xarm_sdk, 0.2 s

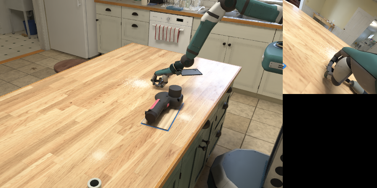R 655 236 10, 15 21 -97, 97 14 18, 0, tips 19 39 106, 20 51 108, 6 45 64. Base. Camera 78 1395 653, 45 -76 -47, -85 -52 4
arm.set_servo_cartesian([654.9, 235.5, 9.6, 169.3, -10.4, 100.2])
arm.set_gripper_position(0)
arm.move_thumb(18.7, 38.8, 106.4)
arm.move_index(19.6, 51.2, 107.5)
arm.move_middle(6.5, 45.0, 63.8)
base.move(0.0, 0.0, 0.0)

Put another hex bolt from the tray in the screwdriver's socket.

arm.set_servo_cartesian([654.7, 234.7, 9.5, 175.3, -9.7, 98.6])
arm.set_gripper_position(3)
arm.move_thumb(18.4, 42.0, 105.2)
arm.move_index(20.5, 46.1, 103.9)
arm.move_middle(6.5, 45.0, 62.8)
